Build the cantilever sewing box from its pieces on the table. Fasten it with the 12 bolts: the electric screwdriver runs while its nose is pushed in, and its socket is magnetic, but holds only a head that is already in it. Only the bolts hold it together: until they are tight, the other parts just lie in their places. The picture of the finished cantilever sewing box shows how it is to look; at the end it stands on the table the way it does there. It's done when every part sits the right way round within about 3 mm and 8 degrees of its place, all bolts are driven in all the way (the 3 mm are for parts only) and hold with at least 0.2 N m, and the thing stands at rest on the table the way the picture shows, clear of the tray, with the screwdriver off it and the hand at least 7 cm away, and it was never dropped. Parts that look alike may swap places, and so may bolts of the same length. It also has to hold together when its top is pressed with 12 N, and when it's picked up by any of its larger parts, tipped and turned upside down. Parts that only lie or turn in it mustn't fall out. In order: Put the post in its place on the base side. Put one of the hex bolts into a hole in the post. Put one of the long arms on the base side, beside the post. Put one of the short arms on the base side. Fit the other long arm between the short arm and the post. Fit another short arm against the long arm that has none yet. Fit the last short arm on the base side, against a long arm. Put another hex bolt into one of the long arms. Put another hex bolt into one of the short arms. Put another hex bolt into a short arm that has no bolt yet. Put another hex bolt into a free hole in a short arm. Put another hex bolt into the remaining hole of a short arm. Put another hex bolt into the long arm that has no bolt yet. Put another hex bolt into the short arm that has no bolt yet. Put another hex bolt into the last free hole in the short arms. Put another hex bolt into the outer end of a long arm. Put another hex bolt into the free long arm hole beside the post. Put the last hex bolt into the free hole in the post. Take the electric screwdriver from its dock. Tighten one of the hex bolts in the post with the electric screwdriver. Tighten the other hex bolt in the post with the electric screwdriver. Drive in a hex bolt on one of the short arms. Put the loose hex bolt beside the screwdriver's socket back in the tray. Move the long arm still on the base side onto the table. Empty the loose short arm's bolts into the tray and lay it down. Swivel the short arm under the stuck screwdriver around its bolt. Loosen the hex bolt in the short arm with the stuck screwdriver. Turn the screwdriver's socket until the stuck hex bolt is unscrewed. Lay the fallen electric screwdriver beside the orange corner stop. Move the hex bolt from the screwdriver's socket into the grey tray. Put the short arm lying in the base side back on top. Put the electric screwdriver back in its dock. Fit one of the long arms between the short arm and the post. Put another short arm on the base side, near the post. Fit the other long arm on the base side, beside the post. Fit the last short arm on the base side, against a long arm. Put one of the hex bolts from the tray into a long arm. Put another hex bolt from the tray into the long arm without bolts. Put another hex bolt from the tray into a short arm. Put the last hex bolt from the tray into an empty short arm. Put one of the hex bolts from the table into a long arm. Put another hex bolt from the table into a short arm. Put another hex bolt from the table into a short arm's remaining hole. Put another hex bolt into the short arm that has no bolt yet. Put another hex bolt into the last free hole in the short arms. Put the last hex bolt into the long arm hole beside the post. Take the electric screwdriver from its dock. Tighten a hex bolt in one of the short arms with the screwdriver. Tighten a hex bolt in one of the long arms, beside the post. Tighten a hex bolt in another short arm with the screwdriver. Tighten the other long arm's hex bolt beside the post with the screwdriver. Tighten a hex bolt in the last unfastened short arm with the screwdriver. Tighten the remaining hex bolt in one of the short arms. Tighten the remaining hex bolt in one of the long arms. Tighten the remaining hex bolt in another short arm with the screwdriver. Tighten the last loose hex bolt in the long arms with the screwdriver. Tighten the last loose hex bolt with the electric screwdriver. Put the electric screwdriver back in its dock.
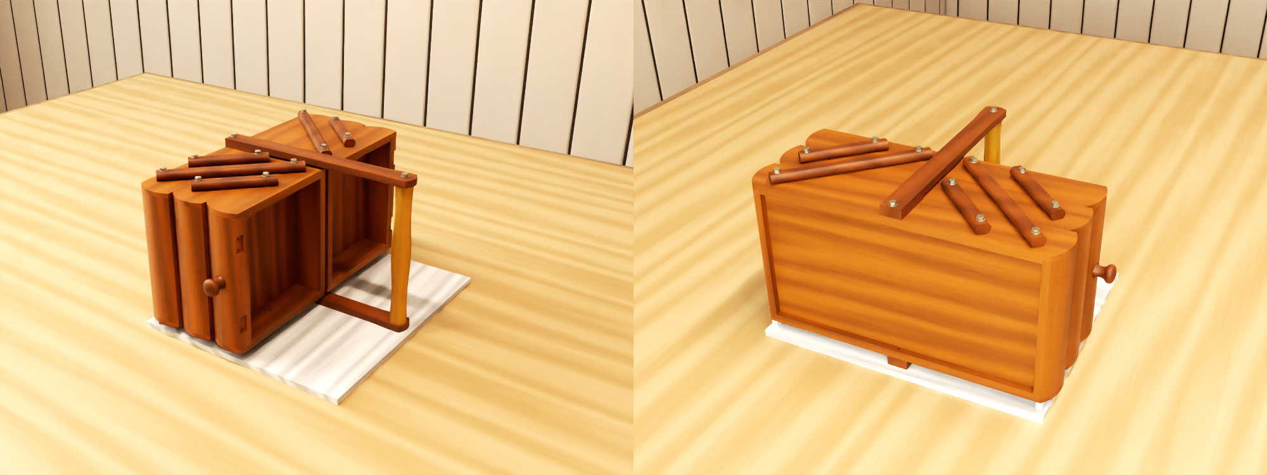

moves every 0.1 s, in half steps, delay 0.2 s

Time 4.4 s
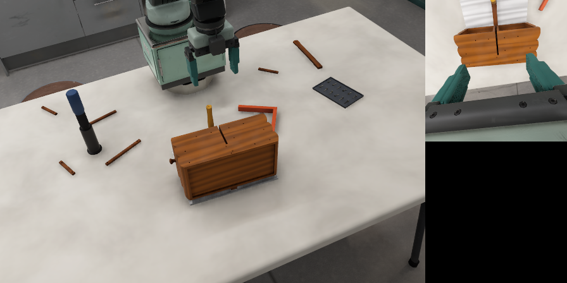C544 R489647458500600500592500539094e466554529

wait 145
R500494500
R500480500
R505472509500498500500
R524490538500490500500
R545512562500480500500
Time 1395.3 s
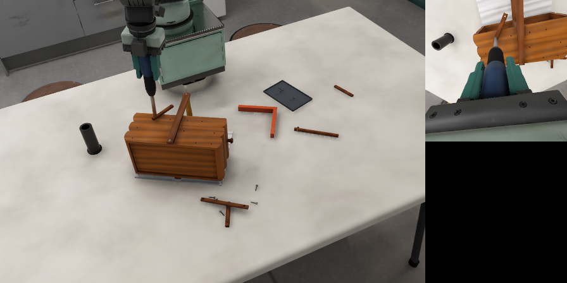C544 R445654473492600499598507482034e454548540

hold
hold
hold
R500516506
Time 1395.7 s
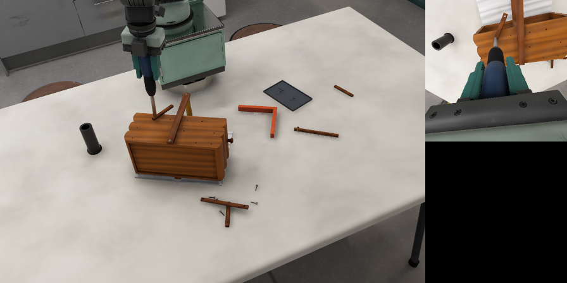C544 R446654473492600499598508482034e454548540

R500518506
R500518506499498501500
hold
R498518507
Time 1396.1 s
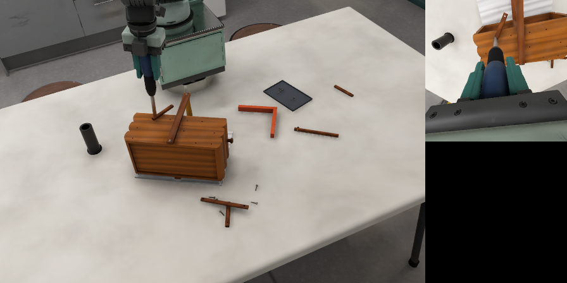C544 R446654473492600498598508482034e454548540

R500520506496500501500
R500518506
hold
hold
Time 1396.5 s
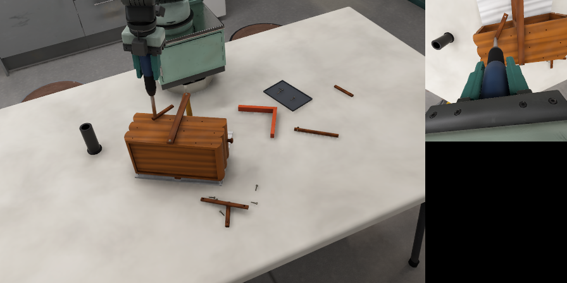C544 R446654473492600498598508482034e454548540

R500518506
hold
hold
hold
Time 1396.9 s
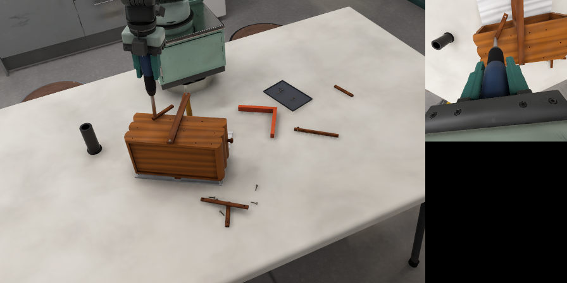C544 R446654473492600498598507482034e454548541

R500518506496500501500
hold
R500518506
hold
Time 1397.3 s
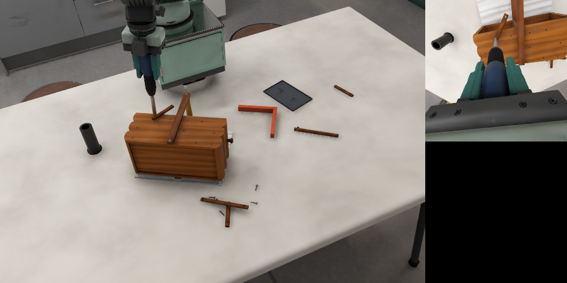C544 R446654473492600498598507482034e454548541

hold
R500518506494500500500
hold
hold
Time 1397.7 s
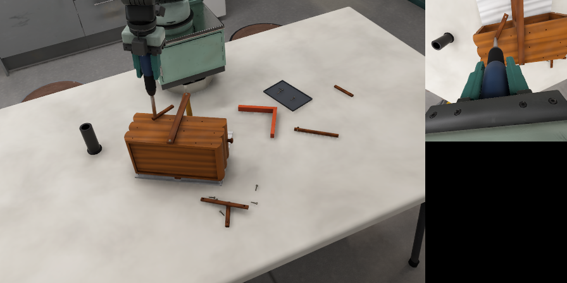C544 R446654473492600497598507482034e454548541

hold
hold
R500518506
hold
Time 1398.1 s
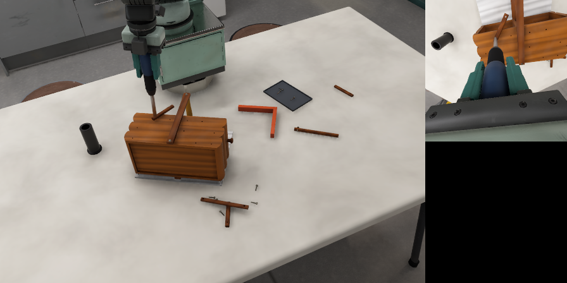C544 R446654473492600497598507482034e454548541

hold
hold
R501518507
hold
